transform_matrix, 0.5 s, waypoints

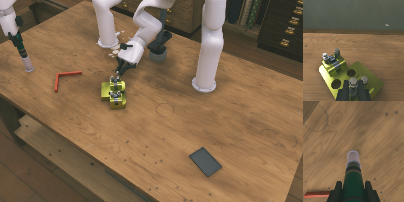R 509 -510 192, -1 -1 -100, -75 -67 1, 35. L 320 -3 114, 89 0 -45, 1 -100 2, 14. Camera 1063 694 947, -57 -39 -72, -57 82 1
right matrix: 0.666 -0.746 -0.007 0.509 -0.746 -0.666 -0.007 -0.510 0.000 0.010 -1.000 0.192; gripper: 0.035
left matrix: 0.450 0.010 0.893 0.320 0.022 -1.000 0.000 -0.003 0.893 0.020 -0.450 0.114; gripper: 0.014

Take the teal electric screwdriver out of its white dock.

right matrix: 0.666 -0.746 -0.005 0.509 -0.746 -0.666 -0.006 -0.510 0.001 0.008 -1.000 0.192; gripper: 0.001
left matrix: 0.449 0.009 0.893 0.320 0.022 -1.000 -0.001 -0.004 0.893 0.020 -0.450 0.109; gripper: 0.006
